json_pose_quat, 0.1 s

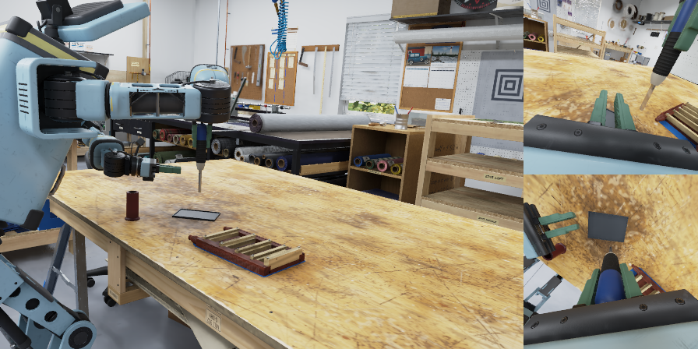R 512 -143 260, 0 0 -100, 87 -49 0, 32. L 497 -26 154, 87 -49 -7, -49 -87 2, 14. Base. Camera -309 -1320 447, 67 72 -19, 74 -67 6
{"right": {"position": [0.512, -0.143, 0.260], "rotation": [0.000, -0.864, -0.504, 0.000], "gripper": 0.032}, "left": {"position": [0.497, -0.026, 0.154], "rotation": [0.181, 0.708, -0.180, 0.658], "gripper": 0.014}, "base": [0.000, 0.000, 0.000]}

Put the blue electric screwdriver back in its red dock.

{"right": {"position": [0.512, -0.144, 0.261], "gripper": 0.000}, "left": {"position": [0.497, -0.027, 0.154], "rotation": [0.180, 0.709, -0.180, 0.658]}, "base": [-0.001, 0.031, 0.000]}
